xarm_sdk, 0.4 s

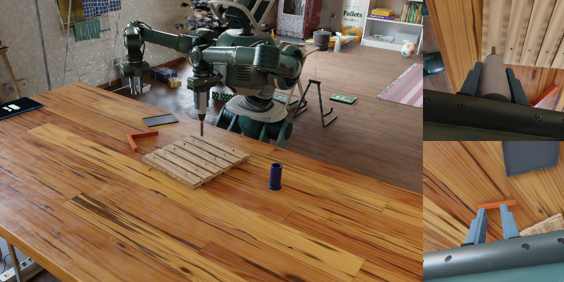R 386 -301 944, 0 1 -100, -88 47 1, 23. L 306 -17 930, 1 2 -100, 97 -25 0, 37. Base. Camera 1589 964 1592, -72 -52 -45, -59 80 2
right.set_servo_cartesian([385.7, -300.9, 943.8, 179.5, 0.4, -118.0])
right.set_gripper_position(178)
left.set_servo_cartesian([306.2, -16.6, 930.4, 180.0, -1.1, 75.6])
left.set_gripper_position(285)
base.move(0.0, 0.0, 0.0)

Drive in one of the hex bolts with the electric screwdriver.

right.set_servo_cartesian([385.7, -300.9, 943.9, 179.5, 0.4, -118.0])
left.set_servo_cartesian([305.8, -15.3, 924.8, 179.8, -0.9, 75.6])
left.set_gripper_position(3)
base.move(0.1, 0.0, 0.0)
